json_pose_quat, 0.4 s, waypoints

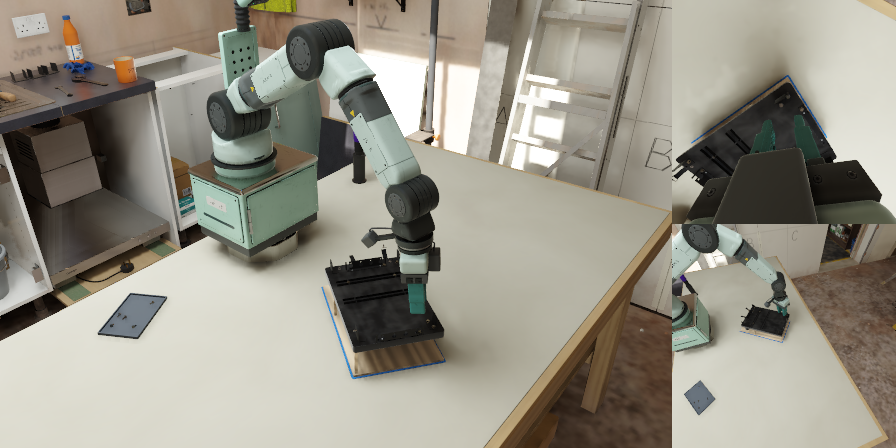R 565 -92 129, 9 3 -100, 51 -86 2, 30. Camera 1074 -874 838, -59 64 -50, 75 66 -3
{"arm": {"position": [0.565, -0.092, 0.129], "rotation": [0.002, -0.963, -0.264, -0.046], "gripper": 0.030}}

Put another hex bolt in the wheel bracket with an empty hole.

{"arm": {"position": [0.480, -0.159, 0.157], "rotation": [0.114, -0.990, -0.085, 0.025]}}
